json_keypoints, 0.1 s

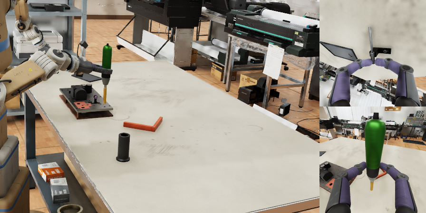R 498 -56 1014, 68 69 -26, 71 -71 -1, 27, tips 0 -21 145, 0 22 146. L 182 742 792, 55 20 -81, -71 62 -33, 4, tips 0 12 131, 0 -9 130. Base. Camera 623 -1710 1457, 5 94 -33, 100 -3 8
{"right": {"points": [416.6, -138.5, 1044.9, 481.7, -39.6, 1014.4, 515.0, -72.7, 1014.0], "thumb": [0.0, -21.5, 145.3], "index": [0.0, 22.0, 145.7]}, "left": {"points": [115.6, 718.3, 889.5, 172.9, 749.7, 788.1, 190.1, 734.7, 796.1], "thumb": [0.0, 12.3, 130.6], "index": [0.0, -8.5, 130.4]}, "base": [0.0, 0.0, 0.000]}

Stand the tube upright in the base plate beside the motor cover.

{"right": {"points": [416.5, -138.5, 1045.5, 486.8, -44.7, 1015.0, 509.7, -67.5, 1014.8], "thumb": [0.0, 6.7, 132.0], "index": [0.0, -17.4, 125.3]}, "left": {"points": [114.4, 718.3, 891.6, 173.3, 748.3, 790.9, 187.5, 736.0, 797.5], "thumb": [0.0, 1.7, 124.0], "index": [0.0, 6.4, 121.6]}}
